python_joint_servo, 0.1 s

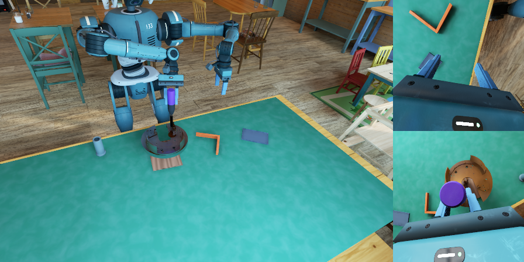R joints 105 0 -105 94 -109 89 -65, 487 37 269, 54 -21 -81, -35 -94 0, 35. L joints 95 67 -92 107 -88 92 -58, 431 329 253, 0 0 -100, -99 15 0, 81. Torso joints 423. Base. Camera 1318 -270 876, -66 36 -66, 43 90 6
right.servo_j([1.826, 0.003, -1.829, 1.632, -1.901, 1.555, -1.135])
right.gripper.move(0.035)
left.servo_j([1.653, 1.172, -1.599, 1.873, -1.528, 1.605, -1.020])
left.gripper.move(0.081)
torso.move(0.423)
base.move(0.000, 0.000, 0.000)

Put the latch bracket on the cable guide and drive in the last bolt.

right.servo_j([1.824, 0.004, -1.829, 1.631, -1.901, 1.553, -1.136])
right.gripper.move(0.001)
